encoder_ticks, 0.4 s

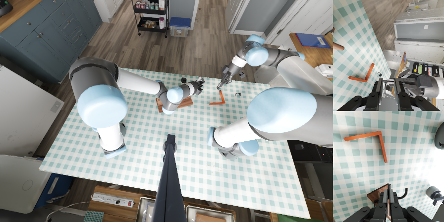R joints -8 -3 110 88 80 80, 452 -297 219, -28 23 -93, -96 -4 28, 3. L joints 51 20 120 204 99 -81, 398 -150 254, 68 -60 -43, 38 -22 90, 22. Camera -100 9 842, 42 6 -91, 15 -99 0
1955,2010,3299,3046,2954,2957,3,2626,2270,3411,4364,3172,1125,22

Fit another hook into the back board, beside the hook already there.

2061,2080,3198,2988,2925,3352,0,2627,2287,3402,4381,3174,1123,22
